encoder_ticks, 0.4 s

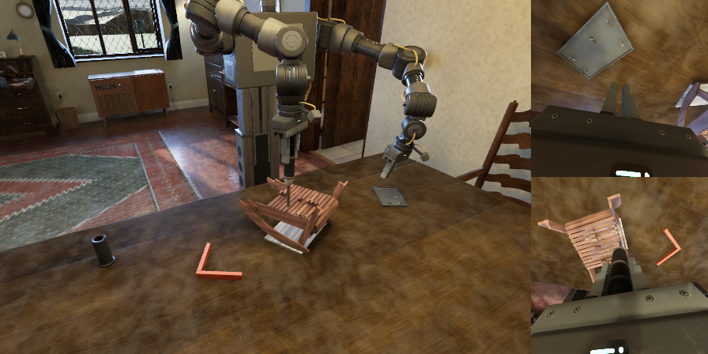R joints 107 15 -126 79 -61 22 -55, 609 -191 316, 0 0 -100, 50 -87 0, 31. L joints 75 29 -106 67 -67 14 -36, 530 272 117, -22 -19 -96, 28 -95 12, 10. Torso joints 870. Base. Camera 1287 -552 657, -81 34 -47, 40 92 -2
3267,2218,613,2949,1350,2298,1419,31,2907,2382,837,2805,1291,2205,1634,10,870,0,0,2048

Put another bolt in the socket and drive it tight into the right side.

3262,2219,613,2951,1353,2291,1420,0,2846,2426,906,2848,1303,2008,2015,10,870,0,0,2048
